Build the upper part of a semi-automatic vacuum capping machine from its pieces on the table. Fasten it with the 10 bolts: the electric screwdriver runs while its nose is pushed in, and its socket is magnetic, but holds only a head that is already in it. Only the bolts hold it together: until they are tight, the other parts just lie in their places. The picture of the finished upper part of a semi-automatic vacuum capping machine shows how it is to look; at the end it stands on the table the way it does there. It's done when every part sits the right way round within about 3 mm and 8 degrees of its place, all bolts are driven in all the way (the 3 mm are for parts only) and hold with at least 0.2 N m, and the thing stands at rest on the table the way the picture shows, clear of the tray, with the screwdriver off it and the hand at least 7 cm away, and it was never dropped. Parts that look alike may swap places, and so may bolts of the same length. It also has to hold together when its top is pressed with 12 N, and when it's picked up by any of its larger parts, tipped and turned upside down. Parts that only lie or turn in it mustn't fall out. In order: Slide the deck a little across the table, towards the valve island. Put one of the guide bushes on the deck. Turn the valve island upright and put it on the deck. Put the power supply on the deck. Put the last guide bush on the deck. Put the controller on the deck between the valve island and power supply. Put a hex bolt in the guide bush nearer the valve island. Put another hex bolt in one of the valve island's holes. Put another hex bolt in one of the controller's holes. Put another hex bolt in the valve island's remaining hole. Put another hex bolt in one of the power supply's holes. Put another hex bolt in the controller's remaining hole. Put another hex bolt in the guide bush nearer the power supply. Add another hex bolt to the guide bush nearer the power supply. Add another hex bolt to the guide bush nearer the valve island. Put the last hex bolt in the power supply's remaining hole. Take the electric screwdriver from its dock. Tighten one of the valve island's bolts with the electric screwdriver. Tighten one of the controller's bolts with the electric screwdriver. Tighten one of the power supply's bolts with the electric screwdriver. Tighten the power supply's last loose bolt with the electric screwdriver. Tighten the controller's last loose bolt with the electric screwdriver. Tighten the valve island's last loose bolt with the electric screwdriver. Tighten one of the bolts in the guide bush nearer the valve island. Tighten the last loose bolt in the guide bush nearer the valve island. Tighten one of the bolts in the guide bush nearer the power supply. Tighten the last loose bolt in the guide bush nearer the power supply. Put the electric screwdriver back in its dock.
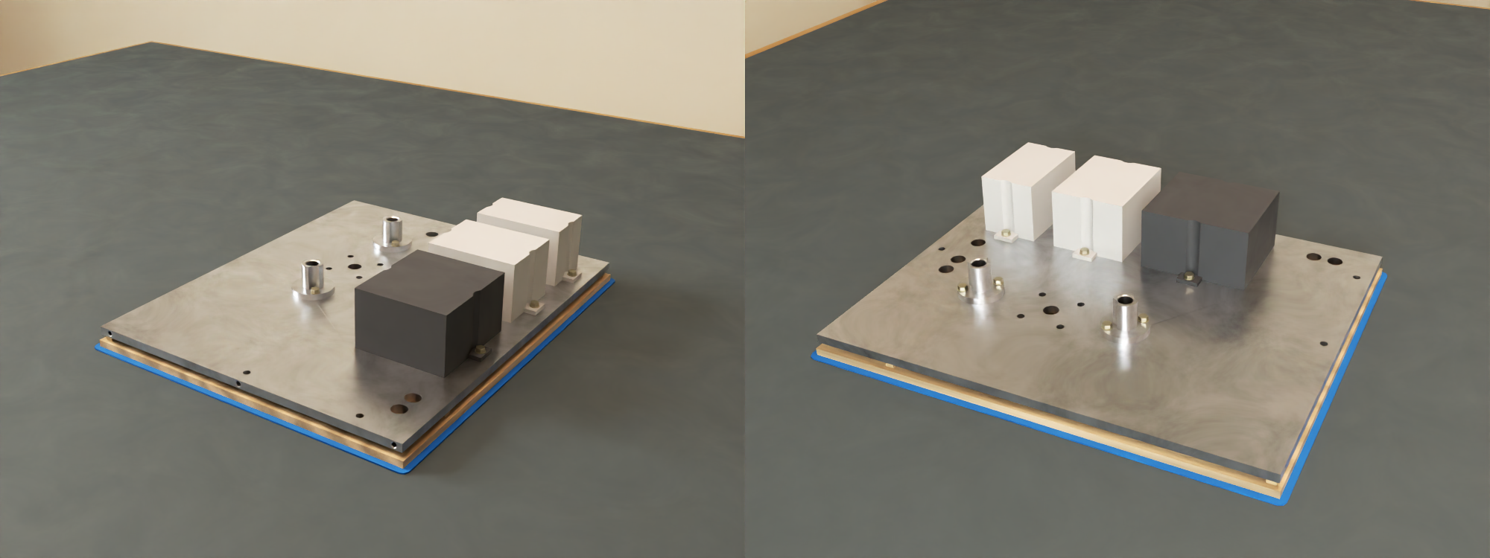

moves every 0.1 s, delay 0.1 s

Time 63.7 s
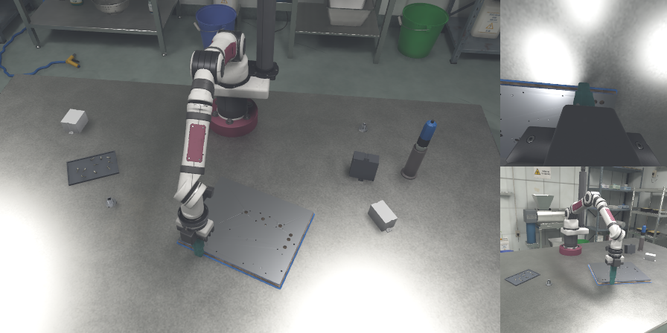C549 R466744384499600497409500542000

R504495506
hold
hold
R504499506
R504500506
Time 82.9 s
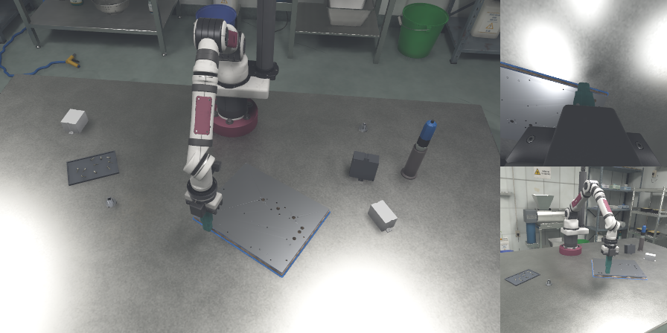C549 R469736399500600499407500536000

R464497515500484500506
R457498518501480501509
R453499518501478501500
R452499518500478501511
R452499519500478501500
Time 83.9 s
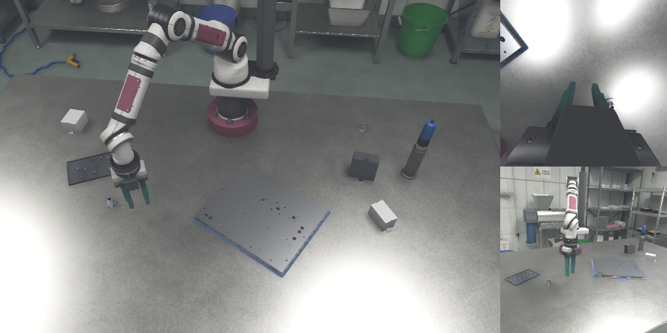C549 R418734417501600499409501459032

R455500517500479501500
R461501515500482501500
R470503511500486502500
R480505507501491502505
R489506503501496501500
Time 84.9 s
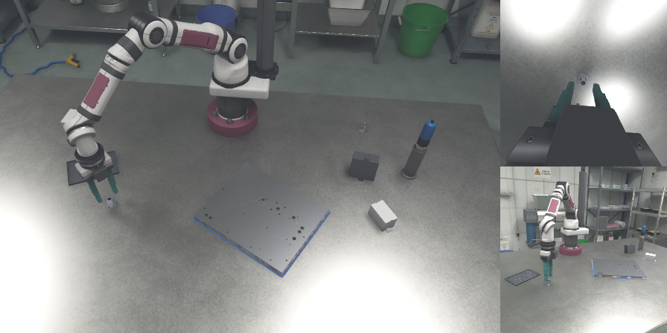C549 R398737424500600499425499433034

hold
R500500500
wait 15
R501502500
R502506500
R502511500
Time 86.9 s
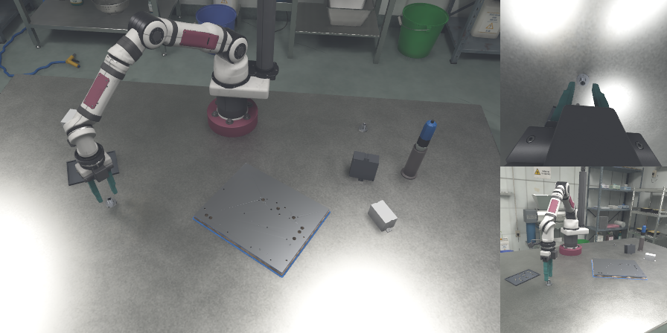C549 R398738424500600499425500433034

R501514500
R501512500
R500508500
R500505500
hold
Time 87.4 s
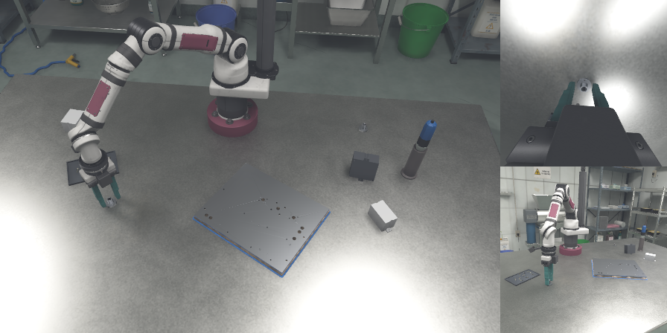C549 R399744424500600500425500433034

hold
R500499500500500500466
hold
R500500500
hold
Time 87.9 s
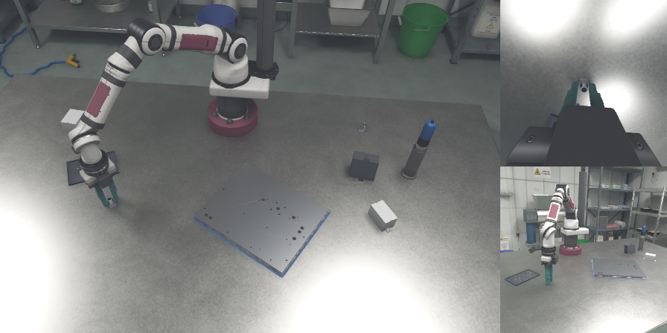C549 R399744424500600499425500434015

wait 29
R500499500
R500496499
R501492499500503498500
R503490499501506496500
R505489497501511494500
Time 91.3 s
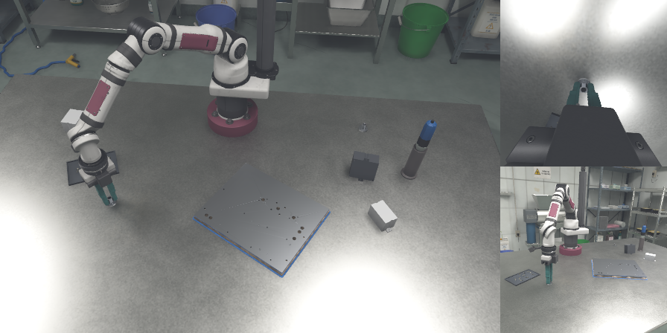C549 R399742424502600500423501436014

R507489495501516491500
R509489493501521487500
R511488492502524485500
R512487491503525483500
R512486490503526482500
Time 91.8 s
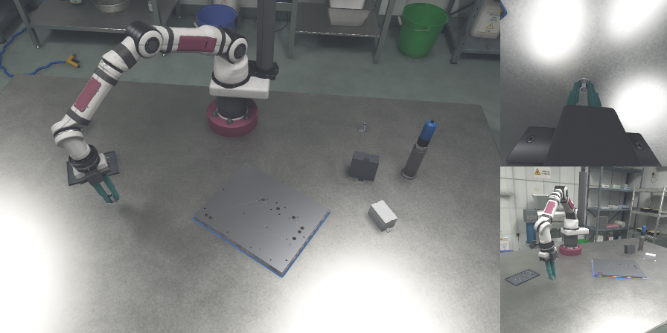C549 R404735421523597499408521468014

R512486490503526482500
R512486490503525481500
R512485490503524481500
R511485490504523480500
R511485489504523479500
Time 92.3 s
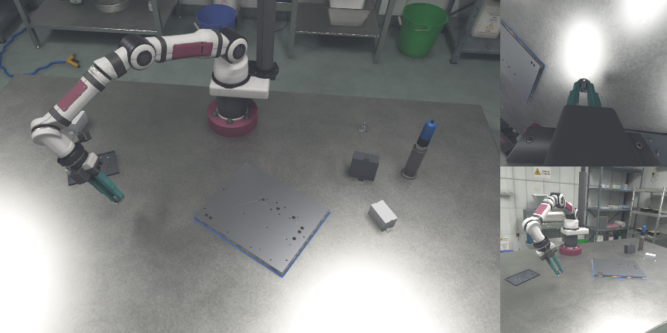C549 R411727415551585487416553514014

R511485489504522479500
R511484488504521479500
R510484489503520478500
R510483489503519477500
R510483489504518477500
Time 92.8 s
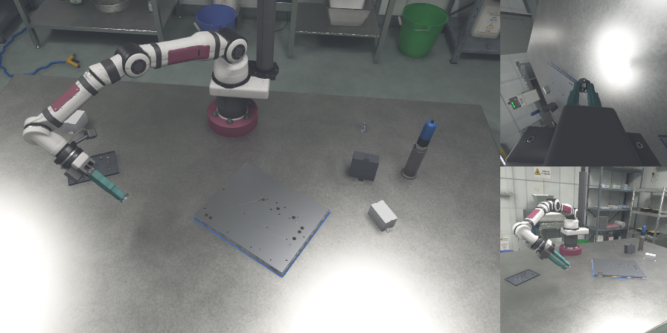C549 R418717409574558466461578548014

R509483489504517477500
R508483488503516476500
R508483489502514476500
R508483490502513476500
R506484491501511479500
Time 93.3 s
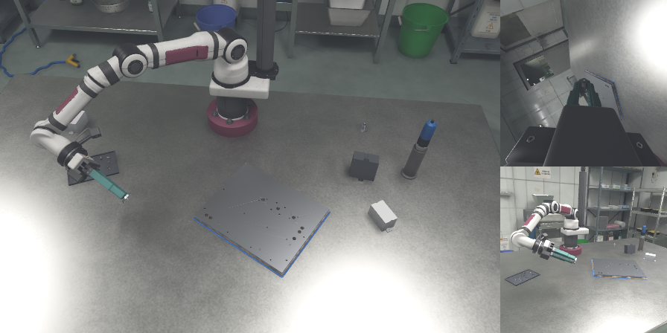C549 R423709403580530448508581558014

R505487492501509482500
R504491494501506487500
R503494497500503492500
R502497499500501496500
hold
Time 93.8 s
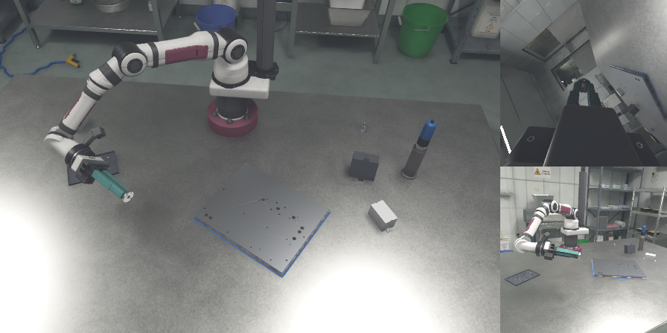C549 R426703400578510438535574557014

hold
hold
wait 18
R503501501500499502500
R507502503500496505500
R513505505500492508500
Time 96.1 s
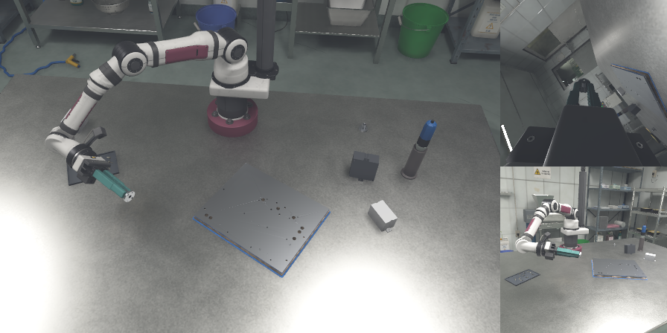C549 R427704400579513440532575558014

R520508507500488512500
R526509509499484516500
R529510510498481519500
R530510511497479519500
R530510511496479519500
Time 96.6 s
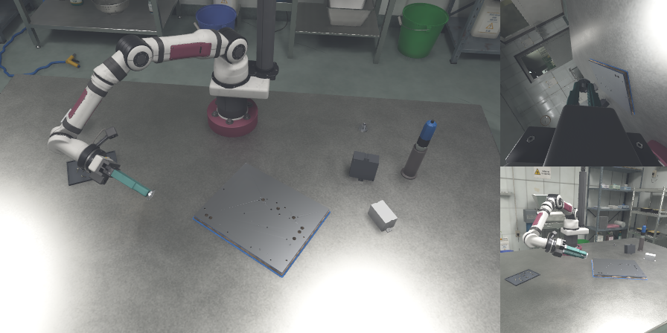C549 R441709405586536464491581558014

R529511512495478519500
R529511512495476518500
R529511511494475517500
R529512510493475517500
R529511510492475516500
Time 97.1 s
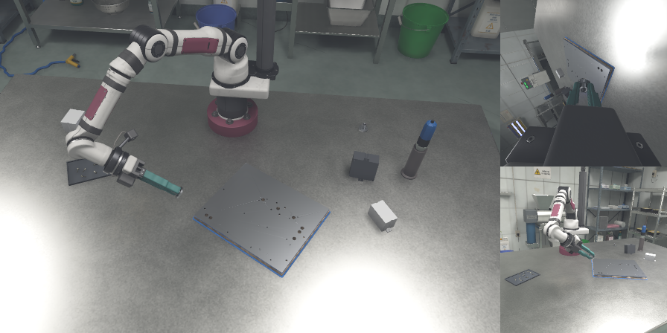C549 R458716412577564498439574529014

R528510510491474515500
R527509510491473514500
R527509510491473513500
R527509509490472512500
R526509508489471512500
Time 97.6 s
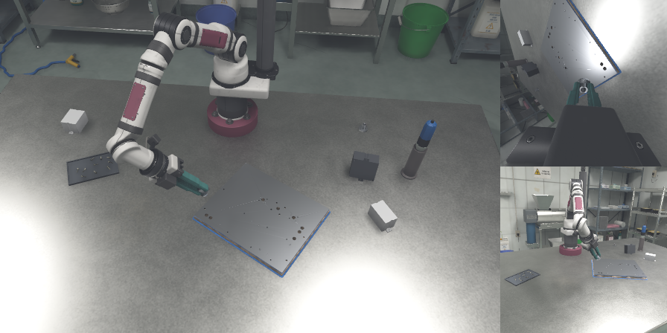C549 R471721417556581517420558484014

R526508508489471511500
R526507508489471510500
R526508507489469509500
R526508506489469508500
R528508505488468508500
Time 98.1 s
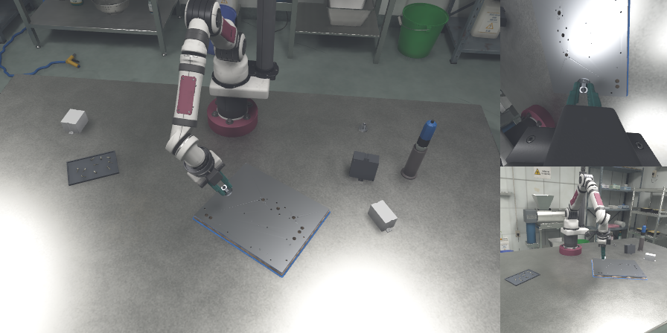C549 R485725420527594522437535430014

R529507505488468507500
R529506505488468506500
R528506505489468505500
R525506504490469504500
R522506503490473503500
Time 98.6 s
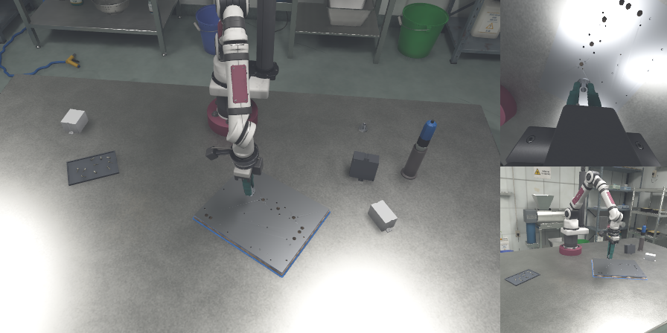C549 R502729423504600508494509401014

R519508503492478502500
R515510502495483501500
R509513501497489501500
R505515501498494500500
R502513501498497500500
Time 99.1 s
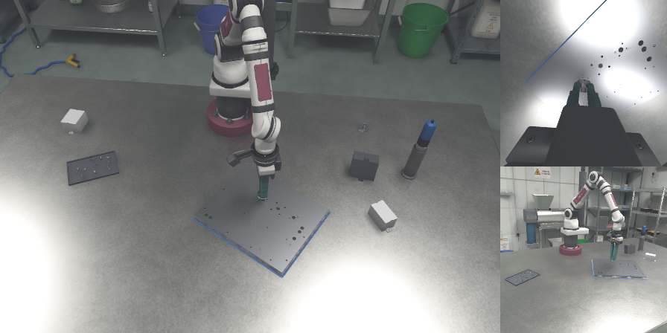C549 R508735423501600501517501401014

R501509500499499500500
hold
R500501500
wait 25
R500501500
R500503501500501500500
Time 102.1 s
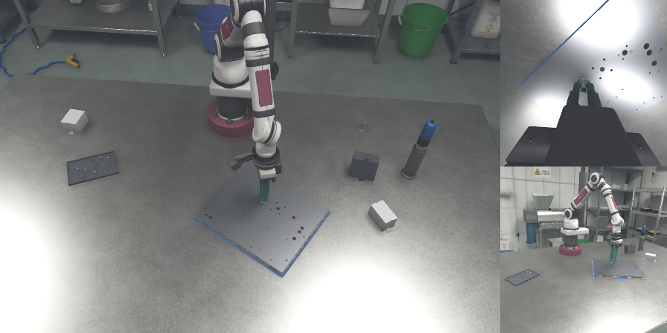C549 R508738424501600501518500402014

R499504501
hold
hold
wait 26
R500501500500500501500
R500502500501500501500
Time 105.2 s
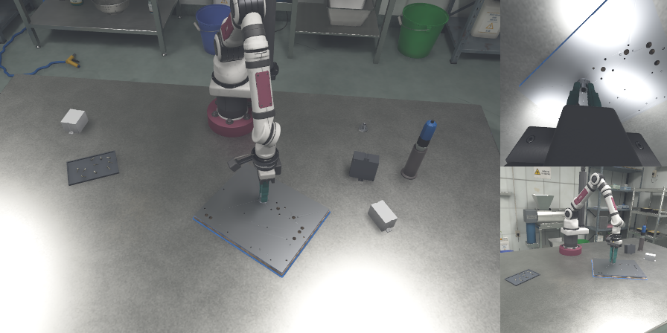C549 R508739424501600501517500401014

R500503500
hold
R500501500
R501501500
hold
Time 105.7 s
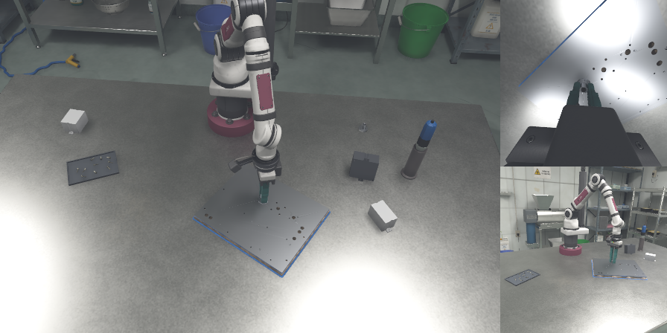C549 R508740424500600502517502401014

R500501500500500500515
R500501500500500500514
hold
hold
hold
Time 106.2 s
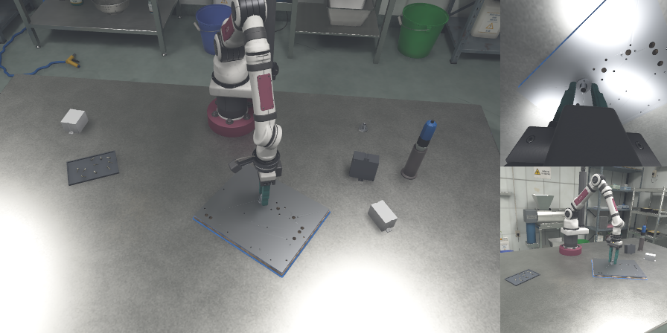C549 R508740424500600502517502401028

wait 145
R500496500
R500492500
R500486500
R501479500500499500500
R506472503501496502500
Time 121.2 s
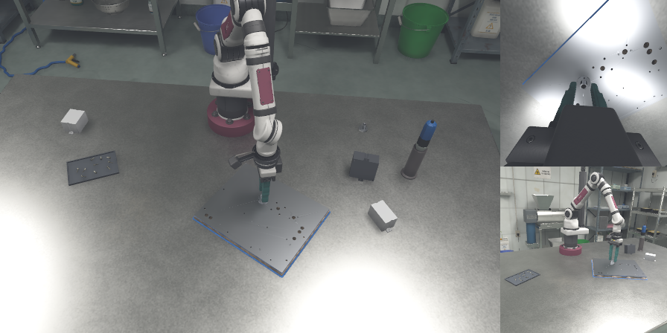C549 R508734424500600501517501402028

R513468507503493505500
R520467513504490508500
R526467518505486510505
R531469521505483513500
R533473522503482515508
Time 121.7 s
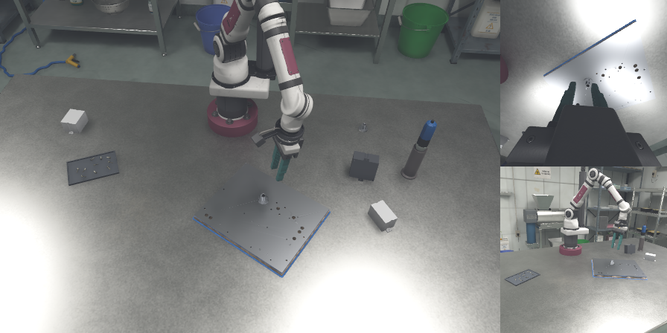C549 R520716432482598505538511408033

R535478521501481516500
R537483520499481517511
R538488520496481517500
R538492520494481517510
R538498519491482515500
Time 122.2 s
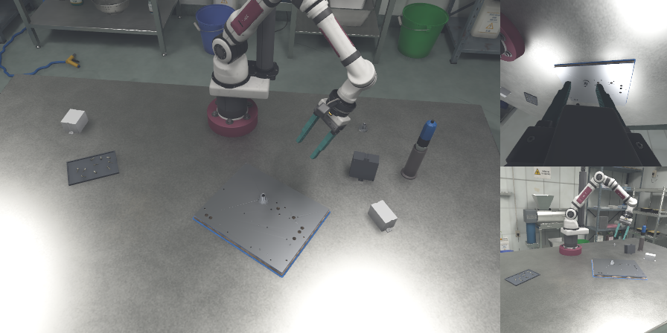C549 R540707443452587487562523425059

R539502519489482513509
R539507519487482512500
R538511518485482510508
R538515516484483507500
R538519515484483504503
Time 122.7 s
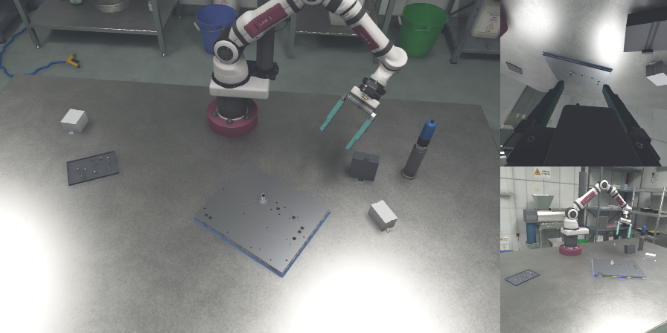C549 R561710453446567449579520443076

R539523514483483502500
R540526513483482501500
R537529513483483499500
R533531512484484497500
R528529510488487497500
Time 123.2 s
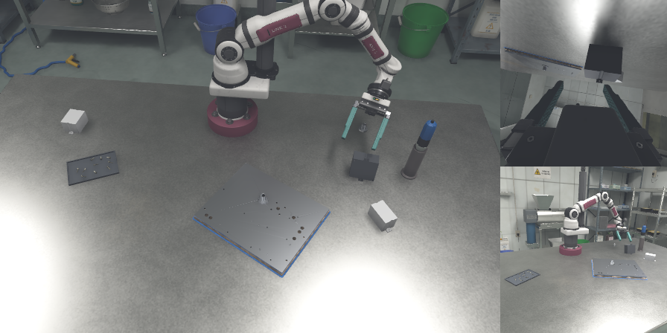C549 R581724461466545417593506465079

R522526507492490497500
R513519502495493497500
R505512499
R501507499
R501502499500499500500
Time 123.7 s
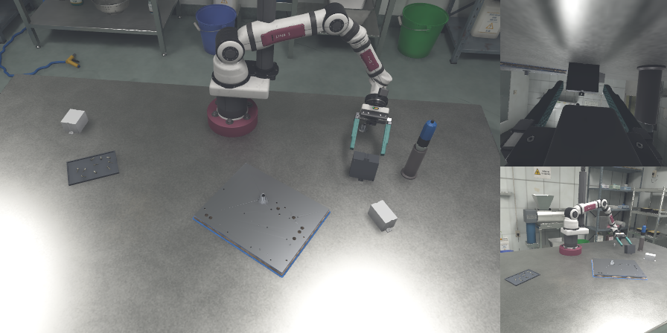C549 R587732462475538411596501474079

hold
R500500500
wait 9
R500501499
R499502497
R497502493
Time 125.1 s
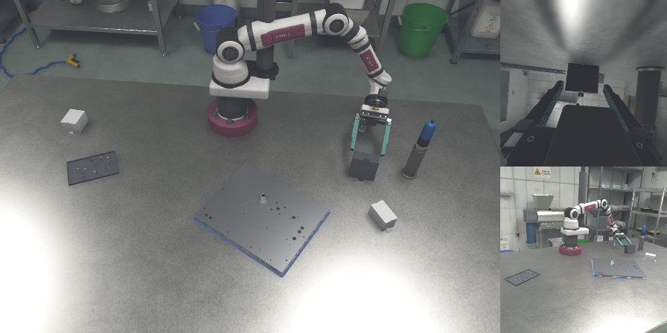C549 R587733462476538411597501474079

R495504488
R494506484
R494508481
R494509481500501500500
R496508483
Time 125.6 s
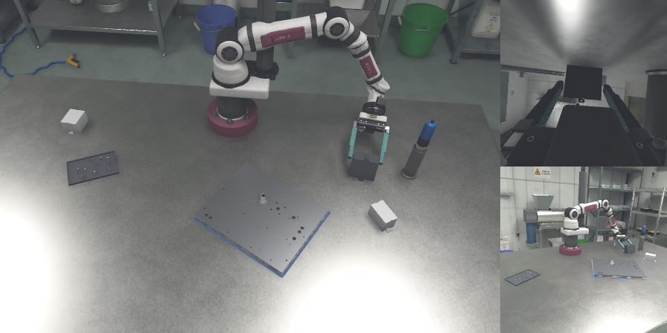C549 R584736454476538411597501474079

R497506487
R498503492
R499501497
hold
hold
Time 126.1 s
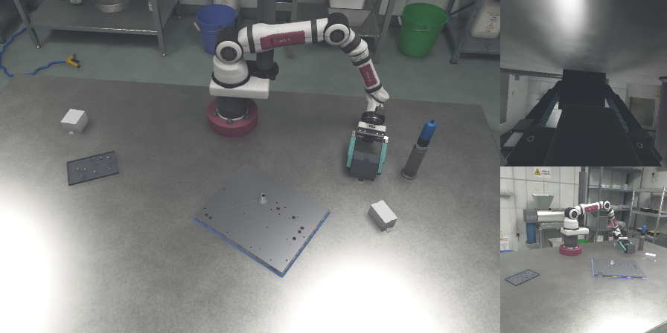C549 R583738449475538411596501473079

R500500500500500500460
R500500500500500500460
R500500500500500500460
R500500500500500500490
R500500500500500500490
R500500500500500500490
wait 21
R500498499
R500495499500500499500
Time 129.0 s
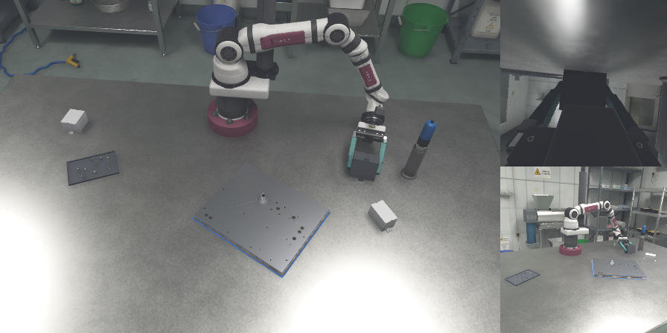C549 R583738449475538411596501473073

R499491499500502497500
R497489499499505494500
R494489498499509489500
R492489497499513484500
R489490496498517480500
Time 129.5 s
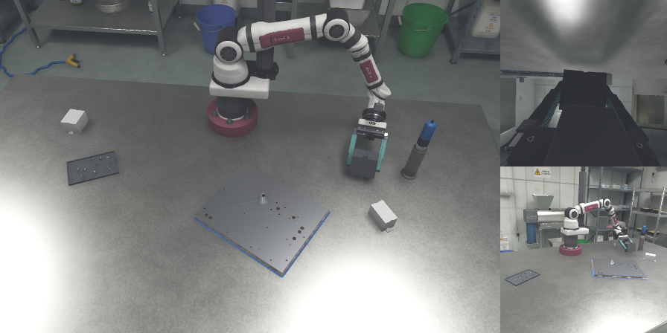C549 R581733448472542414592488464073

R487491496498519476500
R487493496498521474500
R487494496498522473500
R487495495498522472500
R487497495498522472500
